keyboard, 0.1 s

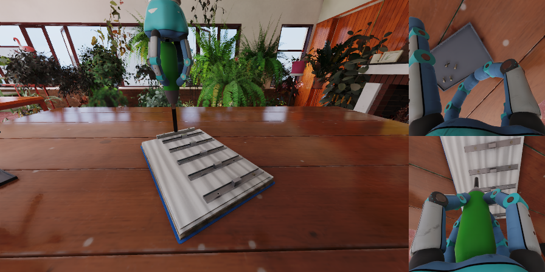R -73 15 327, 0 100 1, 93 1 -36, 26, tips 0 -20 122, 20 0 122, 0 19 122, -21 0 122. L -459 127 184, 18 98 8, 98 -17 -13, 0, tips 0 5 111, 83 0 119, 0 -6 111, -83 0 119. Base. Head -24 25. Camera 213, 0 42 91, 100 0 0

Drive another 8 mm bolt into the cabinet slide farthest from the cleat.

R> a7 r17 s12 x15 L> d12 r3 w1 q5 l4
